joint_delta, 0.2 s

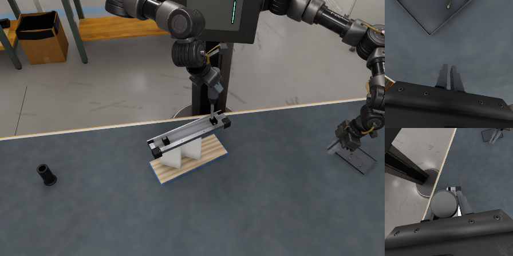R joints 116 4 -102 72 -70 55 34, 505 28 368, -35 37 -86, 71 71 1, 37. L joints 77 63 -89 73 -71 18 5, 513 499 77, 6 -36 -93, 99 -6 9, 9. Torso joints 717. Base. Camera 1267 30 1099, -62 -6 -78, -10 99 1

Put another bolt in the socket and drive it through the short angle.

R498501501502501498501490 L501514491502492427646501 T503 B500500500
